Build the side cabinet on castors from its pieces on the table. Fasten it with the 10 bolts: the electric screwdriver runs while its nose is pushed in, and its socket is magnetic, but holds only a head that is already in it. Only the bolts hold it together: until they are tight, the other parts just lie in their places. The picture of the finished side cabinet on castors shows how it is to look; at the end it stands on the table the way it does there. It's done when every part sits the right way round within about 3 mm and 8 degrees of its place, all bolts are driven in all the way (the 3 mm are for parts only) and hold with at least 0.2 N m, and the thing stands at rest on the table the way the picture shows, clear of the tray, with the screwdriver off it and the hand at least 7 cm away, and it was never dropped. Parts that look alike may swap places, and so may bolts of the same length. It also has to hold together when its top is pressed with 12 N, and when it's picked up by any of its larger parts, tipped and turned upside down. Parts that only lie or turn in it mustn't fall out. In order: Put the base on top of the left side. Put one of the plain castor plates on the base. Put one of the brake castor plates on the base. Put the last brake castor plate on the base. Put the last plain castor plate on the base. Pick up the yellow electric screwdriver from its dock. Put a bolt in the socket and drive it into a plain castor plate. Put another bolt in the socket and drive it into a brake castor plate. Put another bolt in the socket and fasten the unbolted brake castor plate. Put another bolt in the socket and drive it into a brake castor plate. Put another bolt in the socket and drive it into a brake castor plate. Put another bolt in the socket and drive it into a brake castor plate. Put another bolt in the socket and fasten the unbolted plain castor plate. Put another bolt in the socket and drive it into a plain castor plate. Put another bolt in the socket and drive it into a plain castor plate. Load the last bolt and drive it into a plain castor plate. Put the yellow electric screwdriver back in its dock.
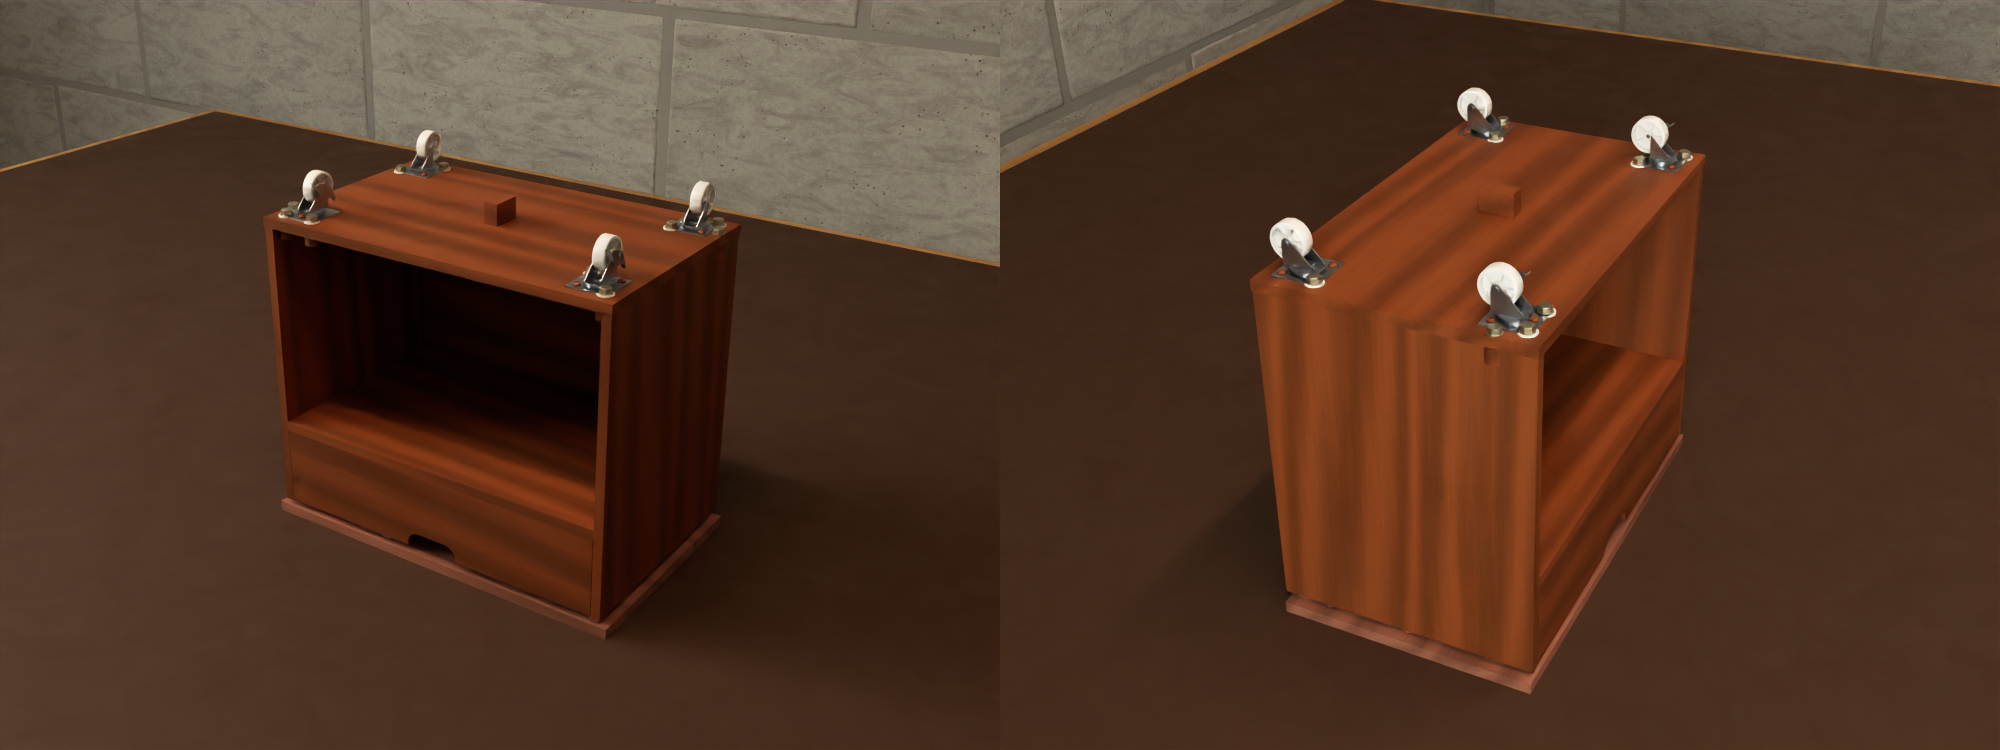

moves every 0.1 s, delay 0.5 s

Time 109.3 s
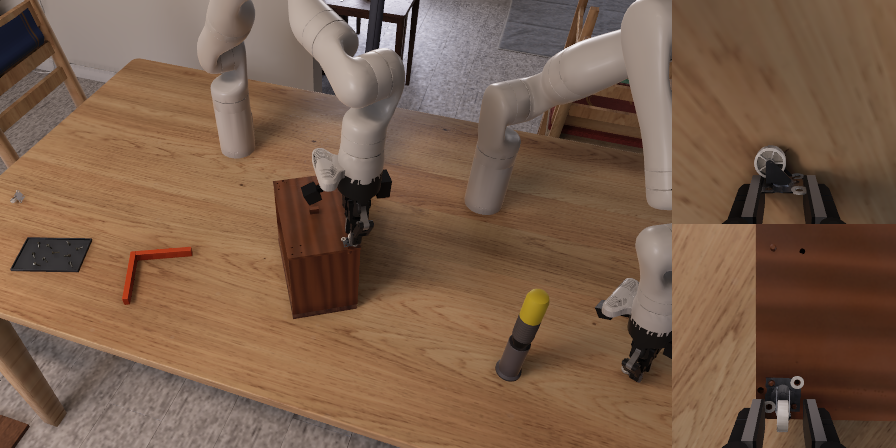C545 R514689431495600500478499597022e470593492 L647735388518598493574491567024e621593438

R500484500500503499500 L496482501499499502500
R500479501500507496500e490493504 L492474503500497504500
R498477501500514492500 L485466507500495506500
R494478502501520489500 L477462510500494508500e504479532
R492481504503525487500 L471462513500494509500
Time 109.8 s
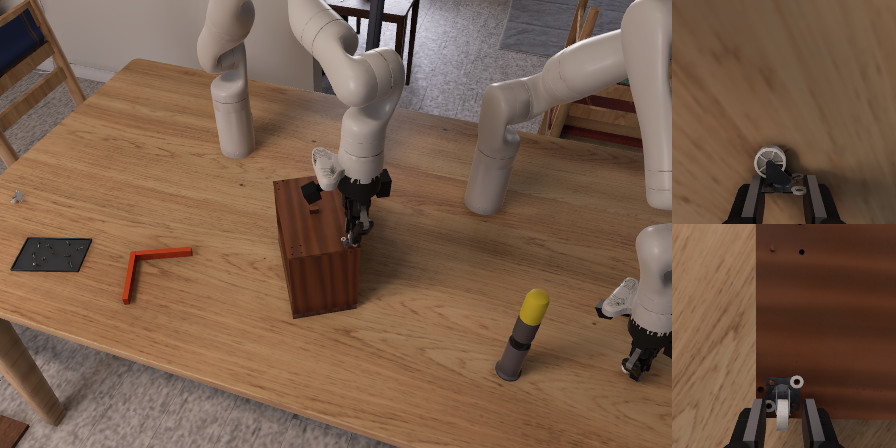C545 R514688431495600500478499597023e470593492 L647735388519598493574491567024e621592438

R490482505504528486504 L466464515501493510500
R488483506505528485500 L464465515501493510500
R487484507506527485500 L464467516501493510500
R486484508508527485500 L464468516501493510500
